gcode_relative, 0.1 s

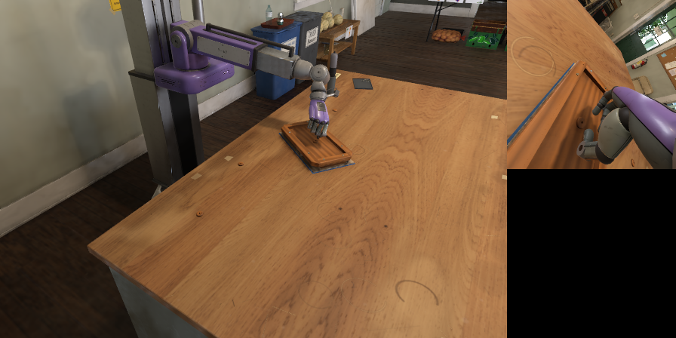R 703 -41 51, -21 -16 -96, 71 -71 -3, 14, tips 17 25 104, 17 70 106, 6 36 87, -9 31 78, -19 32 70. Base. Camera 1160 -1100 698, -47 67 -58, 82 57 -2

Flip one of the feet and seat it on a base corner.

G91 G1 X0.4 Y0.5 Z-0.9 A4.1 B-4.0 C-0.4 S13.8
